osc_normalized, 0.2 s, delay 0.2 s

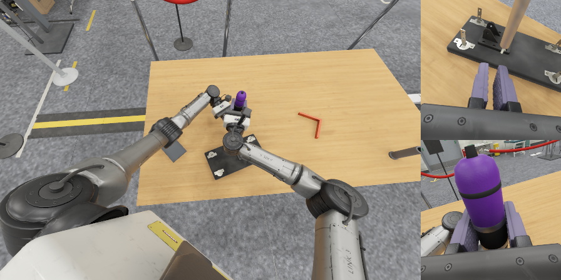R 556 128 1040, 92 39 2, 39 -92 1, 36. L 566 151 856, -32 -89 -34, -94 34 0, 11. Base. Head 34 68. Camera 207 31 1515, 30 20 -93, 56 -83 0

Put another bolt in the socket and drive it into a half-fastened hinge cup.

[-0.225, 0.030, -0.045, 0.002, -0.004, 0.066, 0.99, -0.168, -0.033, -0.020, 0.042, -0.018, -0.019, 0.77, 0.000, 0.000, 0.000, 0.000, 0.000]
